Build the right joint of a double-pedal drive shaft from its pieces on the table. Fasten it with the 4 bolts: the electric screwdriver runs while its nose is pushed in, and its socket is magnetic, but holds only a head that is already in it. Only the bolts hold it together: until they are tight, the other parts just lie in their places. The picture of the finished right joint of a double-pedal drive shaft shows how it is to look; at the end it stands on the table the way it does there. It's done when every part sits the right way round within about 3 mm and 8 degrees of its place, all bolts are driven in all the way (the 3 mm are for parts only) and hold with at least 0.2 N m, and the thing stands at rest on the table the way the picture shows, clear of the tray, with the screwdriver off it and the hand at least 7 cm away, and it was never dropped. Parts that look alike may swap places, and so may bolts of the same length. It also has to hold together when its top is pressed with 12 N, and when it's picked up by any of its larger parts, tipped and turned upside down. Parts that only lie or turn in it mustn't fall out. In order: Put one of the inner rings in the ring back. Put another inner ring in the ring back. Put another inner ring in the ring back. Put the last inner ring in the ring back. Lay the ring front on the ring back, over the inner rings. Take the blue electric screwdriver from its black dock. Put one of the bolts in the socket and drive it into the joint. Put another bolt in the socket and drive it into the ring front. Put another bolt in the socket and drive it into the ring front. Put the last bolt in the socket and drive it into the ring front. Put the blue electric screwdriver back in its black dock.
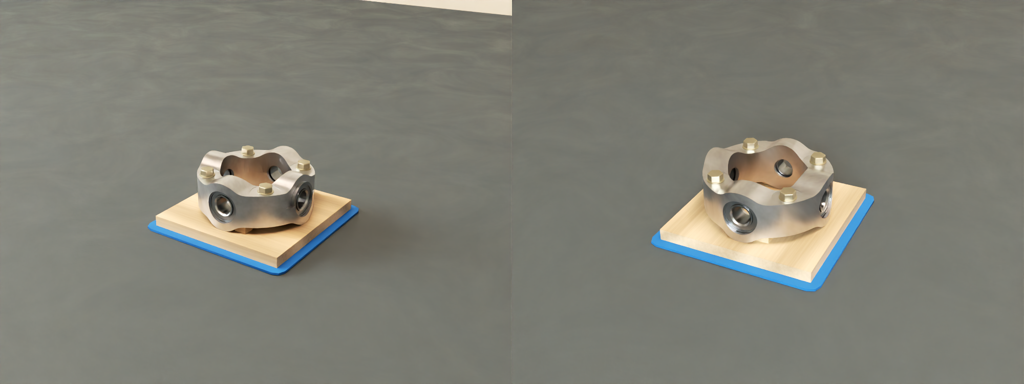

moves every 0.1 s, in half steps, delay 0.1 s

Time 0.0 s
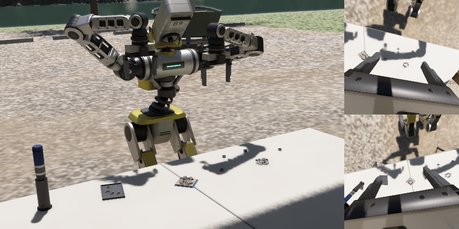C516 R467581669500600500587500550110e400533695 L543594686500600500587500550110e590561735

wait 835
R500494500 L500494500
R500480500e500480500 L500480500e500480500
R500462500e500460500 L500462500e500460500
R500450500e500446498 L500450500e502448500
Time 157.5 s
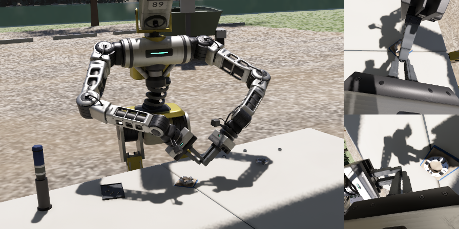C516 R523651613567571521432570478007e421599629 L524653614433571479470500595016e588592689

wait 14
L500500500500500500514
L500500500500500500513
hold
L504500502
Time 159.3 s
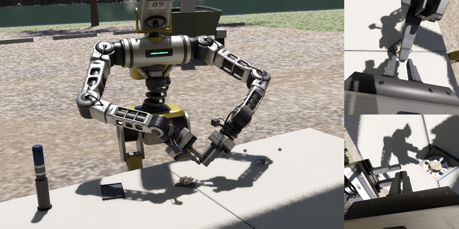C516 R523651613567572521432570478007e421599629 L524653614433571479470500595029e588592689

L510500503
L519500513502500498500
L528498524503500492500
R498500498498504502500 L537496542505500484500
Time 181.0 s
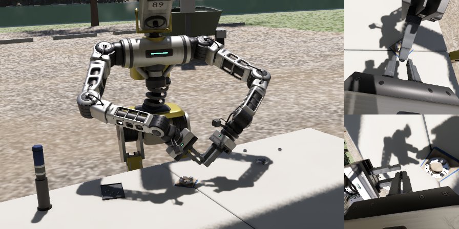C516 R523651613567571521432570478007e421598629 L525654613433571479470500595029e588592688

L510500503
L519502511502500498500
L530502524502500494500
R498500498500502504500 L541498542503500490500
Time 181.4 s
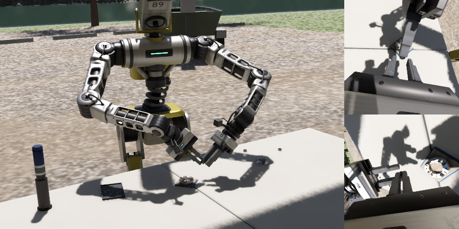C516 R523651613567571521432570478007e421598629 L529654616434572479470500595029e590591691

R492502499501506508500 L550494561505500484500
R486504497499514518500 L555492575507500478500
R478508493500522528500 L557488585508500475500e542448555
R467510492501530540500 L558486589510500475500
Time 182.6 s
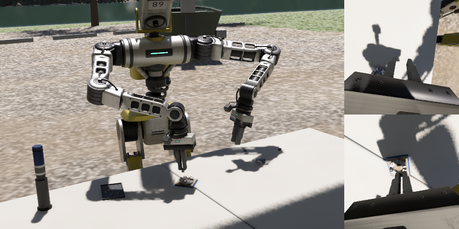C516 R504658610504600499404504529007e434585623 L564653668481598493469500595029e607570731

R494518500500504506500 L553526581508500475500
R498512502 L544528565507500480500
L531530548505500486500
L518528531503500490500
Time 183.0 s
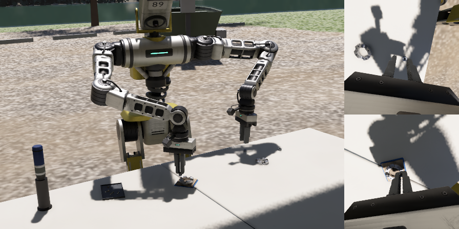C516 R503661610500600499405500532007e435586624 L574659683497600499470500595029e606568739

L509522513
L502514504
L500506500
hold
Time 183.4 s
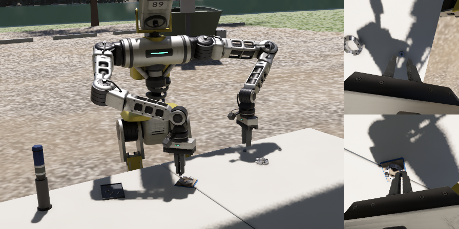C516 R503661610500600499405500532007e435586624 L576663686500600500470500595029e606569739

hold
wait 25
R500502500 L500504500
R500504500 L500510500
R500508500 L500516500
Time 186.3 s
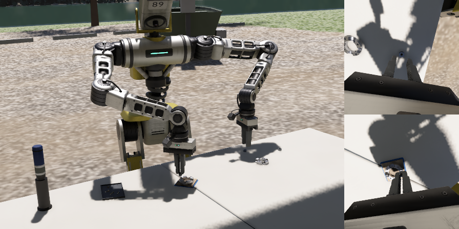C516 R503661610500600499405500532007e435586624 L576664686500600500470500595029e606569738

R500512500 L500524498
R500510500 L502526498
R502508500 L502522500
R502506500 L502516500
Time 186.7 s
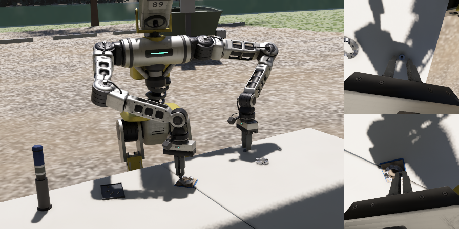C516 R503663610500600499405500532007e436587624 L576668686500600500470500595029e606571736

R502506500 L502510500500500500480
R502506498 L500506498
R502506500
R502506500
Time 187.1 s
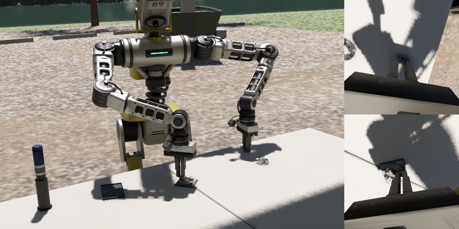C516 R504664610500600499405500532007e436587624 L577670686500600500470500595016e606572735

R500506500
R500506500
hold
hold
hold
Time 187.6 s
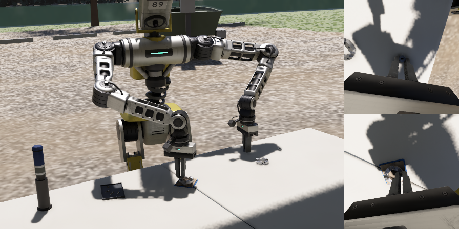C516 R504665610500600499405500532007e436588625 L577670686500600500469500595016e606572735

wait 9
R500504500 L500502498
L500498498
L498492498
L496478494500500502500
R498502498500502500500 L491468489500500504500
L480464473499500508500
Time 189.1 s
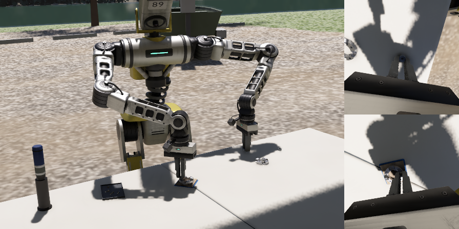C516 R504665610500600499405500532007e436588625 L575666684499600500470500595016e606571736

R498500498500500500514 L469464458495500512500
R498500500500500500508 L456464441493500518500
L445466427493500522500e503504454
R500496500 L443466419492500525500
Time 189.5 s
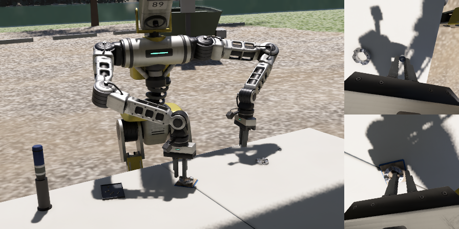C516 R503665610500600500405500532015e436588624 L566658673486599496470500595016e606571730

R500490498 L445466417492500527500
R504482500500498496500 L447470417492500527500
R508476499499494492500 L447476415492500527500
R512470499501486482504 L443482415490500527500
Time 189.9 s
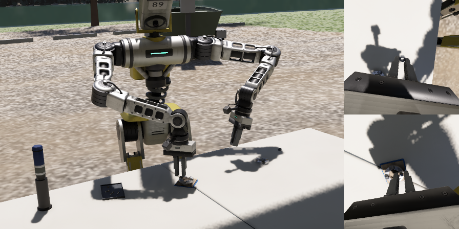C516 R504661610503600499405503530015e434586624 L555652655467594490470499595016e606574718

R520468503500478472500 L441486416490500525500
R524466502499470460500e448494495 L441490418492500525500e482520437
R528466502501464452500 L443496417492500527500
R532466500501460448500 L445500415490500527500
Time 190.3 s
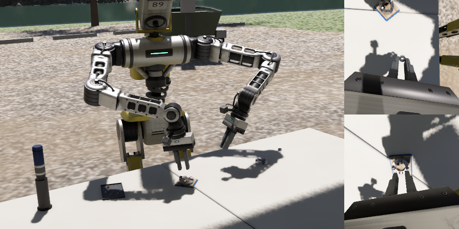C516 R508655610525597502404525513019e424585623 L543650639452587486470499595016e601579705

R534468504501460448500 L445502415492500525500
R532470504501462450503 L447504421491498523500
R526474502499466454500 L452506431491498521500
R522484503500474464496 L459512448495500514500
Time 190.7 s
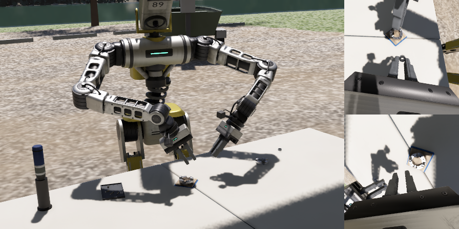C516 R515648611557581514420558487022e416591626 L531650622437575481470499595016e594587693

R520494505498482474500 L466518462497500508500
R516500507499490486500 L477516477
R510504505 L487512491498500502500
R506502504500498498500
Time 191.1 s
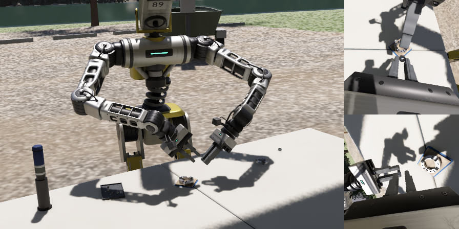C516 R519647612567571521432570479018e417595628 L525653614433571479470500595016e589591689

hold
L500500500
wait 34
R502502500
R504506502
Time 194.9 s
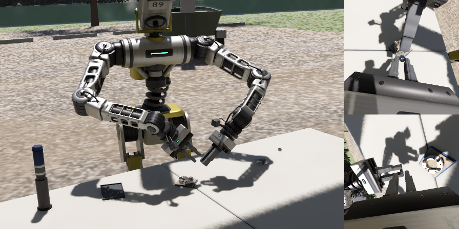C516 R519647612567571521433571478018e417595628 L524654614433571479470500595016e588592689

R508510503500500502500
R510514505
R512512505
R510512505
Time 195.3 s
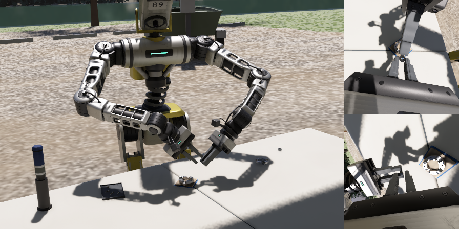C516 R521650613567571521432570478018e419596628 L524654614433571479470500595016e588592689

R508508503
R506506502
hold
hold
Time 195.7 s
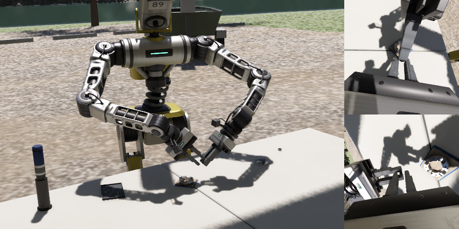C516 R523651613567571521432570478018e421597628 L524654614433571479470500595016e588592689

R500500500500500500482
hold
hold
hold
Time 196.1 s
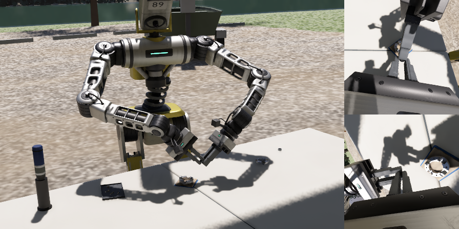C516 R523651614567571521432570478007e421597628 L524654614433571479470500595016e588592689

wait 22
L500500500500500500515
L500500500500500500513
hold
hold
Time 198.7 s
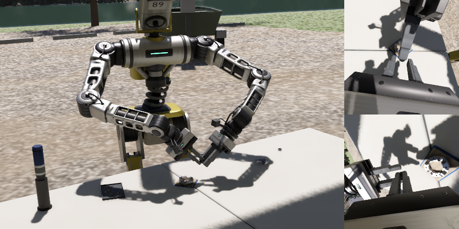C516 R523651613567571521432570478007e421597628 L524654614433571479470500595029e588592689

hold
L506500502
L512500505
L523498515502500498500
L530498530502500494500
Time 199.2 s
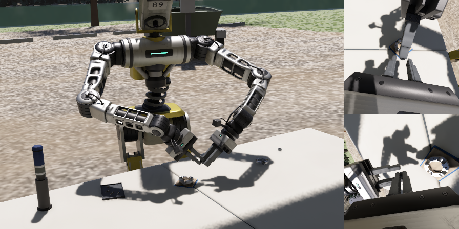C516 R523651613567571521432570478007e421597628 L527654616433571479470500595029e590591690

R498502502496496504500 L537496552503500490500
R496504502491490509500 L538494570505500488500
R490506503483482513500 L541490584505500484500
R484508501475474520500 L546488589507500482500e542452563
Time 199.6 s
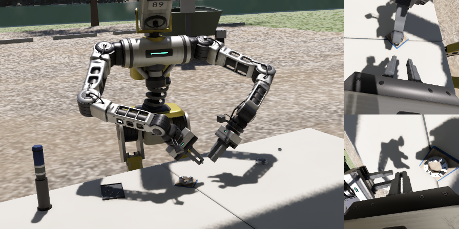C516 R522652614563575521430566471007e422595627 L534653627439577481470500595029e598585701

R480510501467464524500 L551490585507500482500
R478512499464458528500 L559498576507500482500
R476512500466456532500 L570506568507500480500
R476510500468454534500 L580508561509500479500
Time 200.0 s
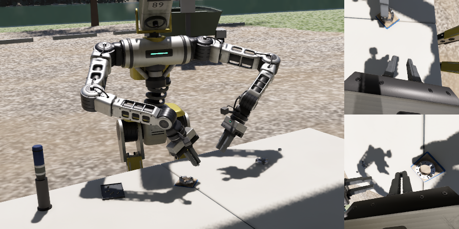C516 R517654614538591515434538435007e428588624 L548651646453587484469501595029e604577715

R476510500472452534500 L584506555509500481500
R476510500476452534500 L585504551507502482500
R480514499480456531500 L589508550507502482500
R484518497484464527500 L593512552507500480500
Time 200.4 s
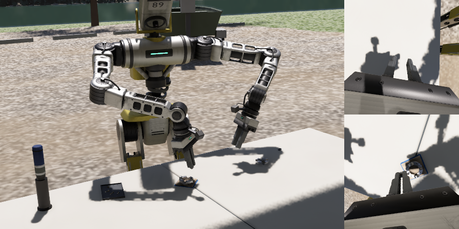C516 R513656614514599507453512413007e438583623 L565652656464592488470500595029e606572726

R488518499487474519500 L594514554507500480500
R492518501493484512500 L590514554507500480500
R496516500 L588512555507500482500
R498514500 L587510553507500482500
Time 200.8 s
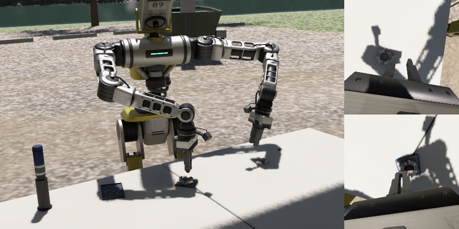C516 R511660614500600500468500405007e443583624 L584655668478597493470500595029e606568737

R500508500500500500500 L587508553507500480500
L588506555507500480500
L581510551507500482500
L571516546505500484500
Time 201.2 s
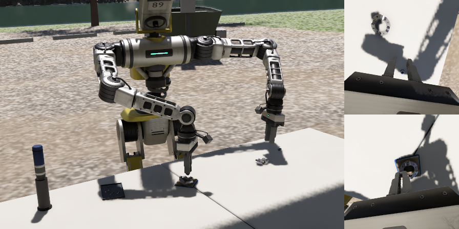C516 R511662614500600500468500405007e443583624 L605657681493600498470500595029e605566744

L554522535505500488500
L535522522503500492500
L517520511
L504516504
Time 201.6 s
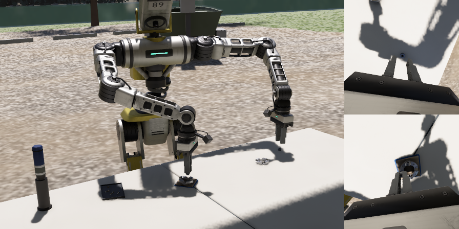C516 R511662614500600500468500405007e443583624 L614662686500600500470500595029e605566745

L500508500500500498500
hold
hold
hold
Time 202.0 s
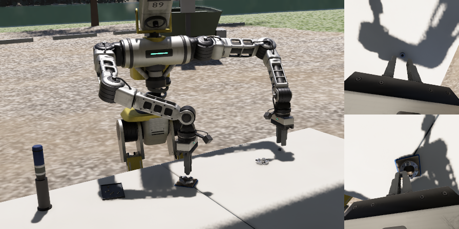C516 R511662614500600500468500405007e443583624 L614663686500600500470500595029e605566744

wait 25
R500504500 L500506500
R500508500 L500512502
R500510500 L502520504
R498512498 L504524504
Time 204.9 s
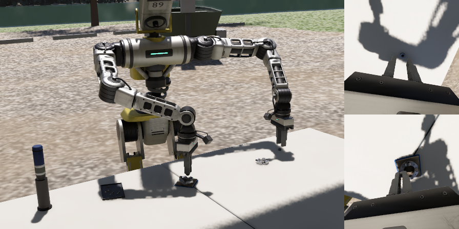C516 R511663614500600500468500405007e443584624 L614665686500600500470500595029e605567743

R498510496 L504524502
R500506496 L502522500
R500504498 L502514502
R500504496 L500508502500500500480
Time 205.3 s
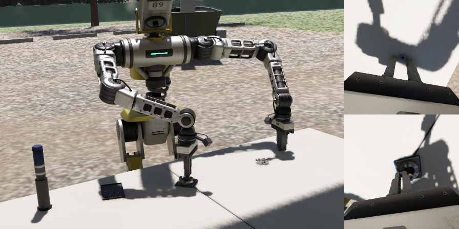C516 R510664613500600500468500405007e443585625 L615670687500600500470500595029e606568741

R500506496 L498504500
R500508496
R498508498498500500500
R498506498
